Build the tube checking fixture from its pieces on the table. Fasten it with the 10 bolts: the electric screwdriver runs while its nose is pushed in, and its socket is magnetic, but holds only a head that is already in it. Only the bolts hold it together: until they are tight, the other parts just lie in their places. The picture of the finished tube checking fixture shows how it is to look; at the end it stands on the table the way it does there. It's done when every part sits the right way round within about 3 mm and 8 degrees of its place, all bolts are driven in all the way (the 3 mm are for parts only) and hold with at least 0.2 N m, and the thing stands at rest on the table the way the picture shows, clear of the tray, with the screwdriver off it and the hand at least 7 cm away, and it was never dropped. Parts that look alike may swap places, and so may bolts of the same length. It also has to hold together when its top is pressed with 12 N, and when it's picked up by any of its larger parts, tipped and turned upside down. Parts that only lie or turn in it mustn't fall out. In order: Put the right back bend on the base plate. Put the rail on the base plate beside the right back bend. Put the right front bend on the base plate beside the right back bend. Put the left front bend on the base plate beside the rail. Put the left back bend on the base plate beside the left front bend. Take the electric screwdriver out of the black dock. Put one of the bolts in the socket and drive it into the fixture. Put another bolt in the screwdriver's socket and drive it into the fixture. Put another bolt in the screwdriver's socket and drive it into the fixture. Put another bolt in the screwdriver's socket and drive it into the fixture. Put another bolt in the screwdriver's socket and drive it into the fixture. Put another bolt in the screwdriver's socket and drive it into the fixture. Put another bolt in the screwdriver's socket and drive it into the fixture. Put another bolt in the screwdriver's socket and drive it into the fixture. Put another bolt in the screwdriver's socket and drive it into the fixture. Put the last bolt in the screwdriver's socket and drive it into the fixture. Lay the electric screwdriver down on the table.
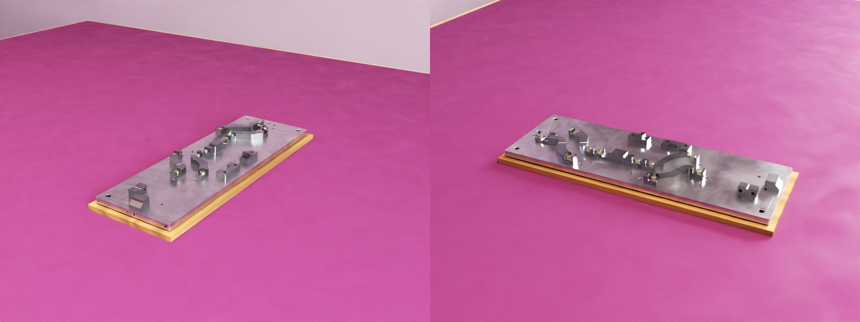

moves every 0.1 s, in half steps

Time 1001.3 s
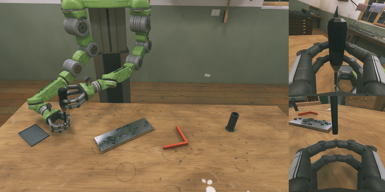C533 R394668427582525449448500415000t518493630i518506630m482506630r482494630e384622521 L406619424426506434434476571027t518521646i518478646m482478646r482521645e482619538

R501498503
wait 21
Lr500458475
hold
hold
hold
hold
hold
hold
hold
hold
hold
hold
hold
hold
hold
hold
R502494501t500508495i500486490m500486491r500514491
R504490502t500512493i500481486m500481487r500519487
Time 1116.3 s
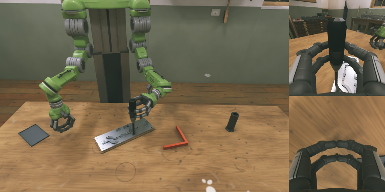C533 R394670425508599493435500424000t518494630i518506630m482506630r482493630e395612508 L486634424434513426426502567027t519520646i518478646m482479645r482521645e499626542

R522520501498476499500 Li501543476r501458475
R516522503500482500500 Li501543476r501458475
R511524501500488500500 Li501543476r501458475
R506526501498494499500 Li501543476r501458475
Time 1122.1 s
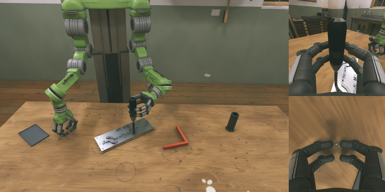C533 R392678429499600501448500414011t518486630i518514630m482513630r482487631e396615508 L487631424434513426426501567027t518521646i518478646m482478645r482521645e499625543

R490506508504500506500 L498462504m501542477r501458475
R496508505 L499468502r501458475
R499508502 L499478502m501542477r501458475
L499488502m501542477r501458475
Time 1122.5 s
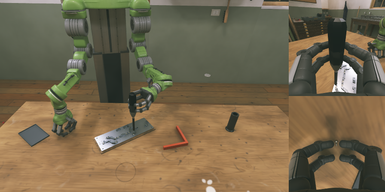C533 R391680430496600502448500415010t518487630i518513630m482513630r482487631e396615508 L486625424434513426426502567027t518521646i518478646m482478646r482521645e499624543

Lm501542477
hold
Rt500500501 L501496503
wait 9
Li500543475
Rt501499501
hold
hold
hold
R501500503
hold
hold
Rt500498501
hold
hold
Rt499498501
hold
hold
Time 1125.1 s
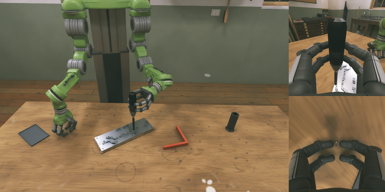C533 R391680430496600502448500415010t518487630i518513630m482513630r482487631e396615508 L486625424434513426426502567027t518521646i518478646m482478646r482521645e499624543

hold
Rt500499501
Rt500501501i500498500m500498500r500502500
Rt500505500i500495500m500495500r500505499
Rr500505500
Rt500504500i500495500m500495500r500505500
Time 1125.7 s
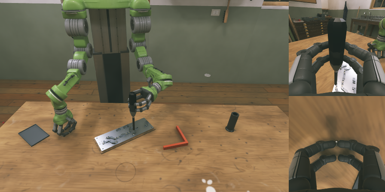C533 R391680430496600502448500414002t518491630i518509630m482509630r482491630e396615508 L486625424434513426426502567027t518521646i518478646m482478646r482521645e499624543

Rt500503500i500498500m500495500r500505500
Rt500499500m500499500r500501500
Rt500501499i500497498m500497498r500503498
Rt500501498i500495497m500496496r500504496
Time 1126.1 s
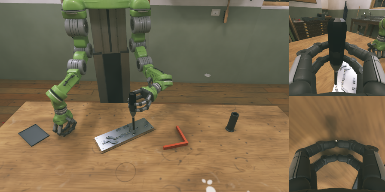C533 R391680430496600502448500415000t518492630i518507630m482507630r482493631e396615508 L486625424434513426426502567027t518521646i518478646m482478646r482521645e499624543

Rt500503499m500495497r500505497
R499496502t500503499i500495498r500505497
R499492502m500495498r500506498
R499490502r500505498
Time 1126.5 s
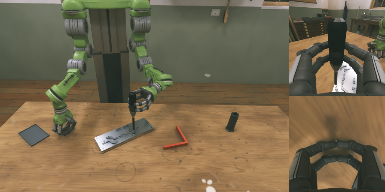C533 R391679430496600502448500414000t518493630i518506630m482506630r482494630e396615508 L486625424434513426426502567027t518521646i518478646m482478646r482521645e499624543

R500486500t500503498i500495497m500494497r500506497
R500486500t500504498i500494497m500493497r500507496 Lm500542476
R499490502i500493496m500492496r500508496
R499494502t500505498i500492496r500509495
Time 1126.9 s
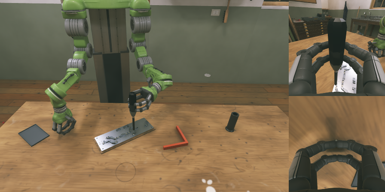C533 R391677430496600502448500414000t518493630i518506630m482506630r482494630e396614508 L486625424434513426426502567027t518521646i518478646m482478645r482521645e499624543

Rt500505497i500492495m500491495
hold
hold
hold
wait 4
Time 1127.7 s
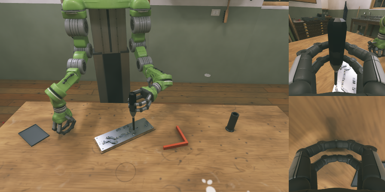C533 R391677430496600502448500414000t518493630i518506630m482506630r482494630e396614507 L486625424434513426426502567027t518521646i518478646m482478645r482521645e499624543

hold
hold
Rt500502499i500496498m500495498r500505498
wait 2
Rt500503499r500506497
hold
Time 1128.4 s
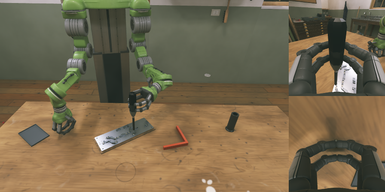C533 R391677430496600502448500414000t518493630i518505630m482506631r482494631e396614507 L486625424434513426426502567027t518521646i518478646m482478645r482521645e499624543

hold
Ri500495497m500494497
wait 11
R501498503499500497500 L495496502
R501498503498500495500 L486496502
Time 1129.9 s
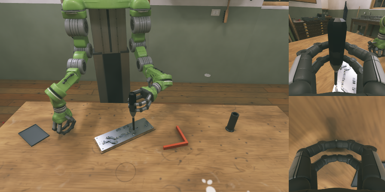C533 R391677430497600502448500414000t518494630i518506630m482506631r482494631e396614508 L486625424434513426426502567027t518521646i518478646m482478645r482521645e499624543

R498496504495500491500 L472494505501502503500
R498494504491500487500 L458492505503502503500
R499494502488500483500 L443488505503502503500
R499494502485500480500 L428486503502502505500t501470485
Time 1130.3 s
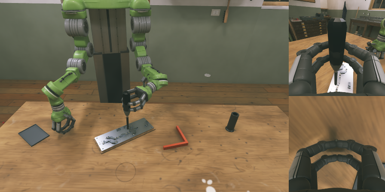C533 R391676430506600496448500415000t518494630i518506630m482506631r482494631e394615511 L477624424433513427427499568027t518521646i518478646m482478645r482521645e497624544

R501494503483500475500 L415484503503502508500
R501494503483500470500 L406484503505502509500
R501492503481500469500 L403484506505504509500
R501492503481500469500 L401484505505504509500
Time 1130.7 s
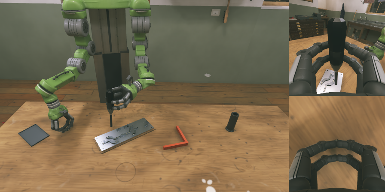C533 R392675429526595484448500415000t518494630i518505630m482506631r482494631e392617517 L458621424431511429428493569027t519520646i518478646m482478645r482521645e494623546

R501494503481500469500 L401484505505504509500
R499494502481500469500 L398482506505502509500
R500492500480500471500 L399482504503502508500
R500492500480500471500 L400484503503504508500
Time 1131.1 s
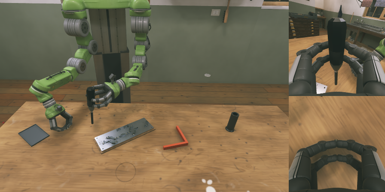C533 R393673429547584471448500415000t518494630i518505630m482506631r482494631e390619522 L435618424429509431430486570027t519520646i518478646m482478645r482521645e490622544

R501494503479500469500 L404484503505504509500
R502494501479500469500 L410486505505504509500
R502494501481500469500 L421488506503502508500
R502494501481500469500 L432496504504502506500e479486484
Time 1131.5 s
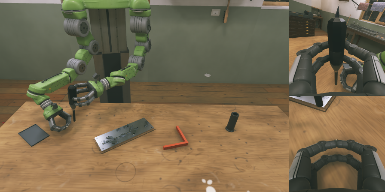C533 R393672428564566461448500415000t518494630i518505630m482506631r482494631e389622524 L416615424426507433433479571027t519520646i518478646m482478645r482521645e485621540

R501494503481500469500 L448500503
R502494501481500469500 L463504503501502503500
R504494502480500471500 L479508503
R504494502481500474500i500495497 L489510504
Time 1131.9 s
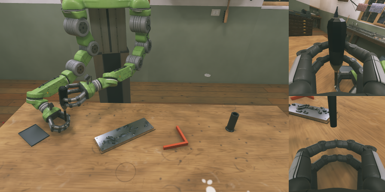C533 R394670427577544453448500415000t518494630i518505630m482506631r482494631e387624523 L407617424426507434434477572027t519520646i518478646m482478645r482521645e482620538

R504494502486500478500 L498508504
R504494502489500482500 L501504503
R504496502491502487500 L501502503
R502496501493502490500
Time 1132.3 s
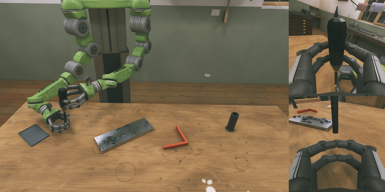C533 R395668427582528449447499415000t518494630i518505630m482506631r482494631e385626522 L406619424425506434434477572027t519520646i518478646m482478645r482521645e482621538

hold
hold
hold
R501498503
hold
hold
hold
hold
hold
hold
hold
hold
hold
Lr500458476
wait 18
Lt499470485
hold
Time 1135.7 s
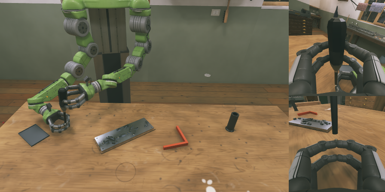C533 R394668427582526449447500415000t518494630i518505630m482506631r482494631e385626522 L406619424425507434434477572027t519520646i518478646m482478645r482521646e482621538

Ri500495496 Lt500470485
hold
hold
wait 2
R503494503
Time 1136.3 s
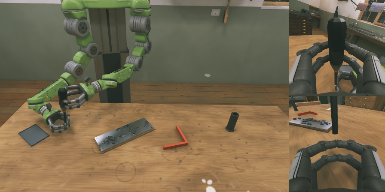C533 R394668427582526449447500415000t518494630i518505630m482506631r482494631e385626522 L406619424425507434434477572027t518520646i518478646m482478645r482521646e482621538

R503488503t500502499
R504486502
R504486502
R504488502
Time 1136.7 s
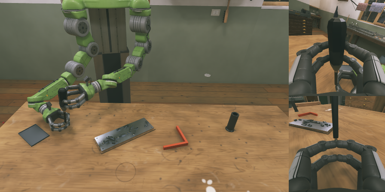C533 R395666427582526449447500415000t518494630i518505630m482506631r482494631e386626523 L406619424425506434434477572027t518520646i518478646m482478645r482521646e482621538

R504490502
R504488502
R504486500
R504486500
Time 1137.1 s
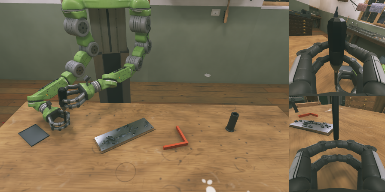C533 R396664427582526449447500415000t518494630i518505630m482506631r482494631e386625523 L406618424425506434434477572027t518520646i518478646m482478645r482521645e482620537

R503486499
R503488499
hold
R502492501500502500500
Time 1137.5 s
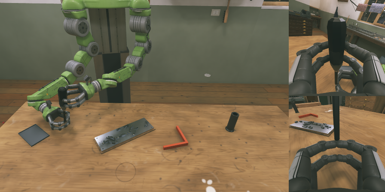C533 R396663427582526449447500415000t518494630i518506630m482506631r482494631e386625523 L406618424426506434434477572027t519520646i518478646m482478645r482521646e482620537

Ri500494496
R501498503
R499502502
R498504504 L501506503500500500500
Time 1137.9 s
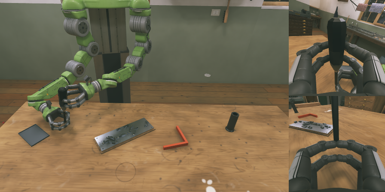C533 R395664427582526448446500416000t518494630i518506630m482506631r482494631e386625524 L406618424425506434434477572027t519520646i518478646m482478645r482521646e482620537

R500504504
Li501543475m501542476
Li501543475m501542476r501458476
R501498503 Li501543475m501542476r501458476
Li501543475m501542476r501458476
Li501543475m501542476r501458476
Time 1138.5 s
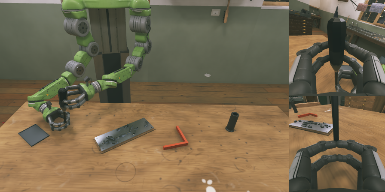C533 R395665427582526448446500416000t518494630i518506630m482506631r482494631e386625523 L406619424425506434434477572027t519520646i518478646m482478645r482521646e482621537

Li501543475m501542476r501458476
Li501543475m501542476r501458476
Li501543475m501542476r501458476
Rt500501500i500497499m500497499r500503499 Li501543475m501542476r501458476
Rt500499500i500501500m500499500r500500501 Li501543475m501542476r501458476
Rm500501500r500499500 Li501543475m501542476r501458476
Rt500498500i500502500m500502500r500498500 Li501543475m501542476r501458476
Rt500497500i500503500m500503499r500498499 Li501543475m501542476r501458476
Rt500496500i500504500m500503499r500497499 Li501543475m501542476r501458476
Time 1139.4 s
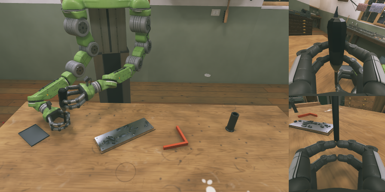C533 R395665427582526448446500416001t518491630i518508631m482508631r482492631e386625523 L406619424426506434434477572027t519520646i518478646m482478645r482521646e482621537

Rt500498500i500504500 Li501543475m501542476r501458476
Rt500499500i500504500m500502500r500498500 Li501543475m501542476r501458476
Rm500502500r500498500 Li501543475m501542476r501458476
Li501543475m501542476r501458476
Ri500500499 Li501543475m501542476r501458476
Ri500499500 Li501543475m501542476r501458476
Li501543475m501542476r501458476
